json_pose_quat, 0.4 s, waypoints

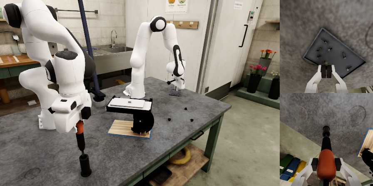R 562 -371 260, 0 0 -100, -64 77 0, 34. L 265 673 47, 0 -9 -100, -92 40 -4, 2. Camera 1132 -550 649, -69 60 -41, 65 76 2
{"right": {"position": [0.562, -0.371, 0.260], "rotation": [0.000, 0.341, -0.940, -0.001], "gripper": 0.034}, "left": {"position": [0.265, 0.673, 0.047], "rotation": [0.022, 0.547, -0.836, 0.036], "gripper": 0.002}}

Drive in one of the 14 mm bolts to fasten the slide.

{"right": {"position": [0.558, -0.338, 0.338], "rotation": [0.000, 0.415, -0.910, -0.001], "gripper": 0.024}, "left": {"position": [0.303, 0.593, 0.068], "rotation": [0.115, 0.595, -0.777, 0.170], "gripper": 0.000}}
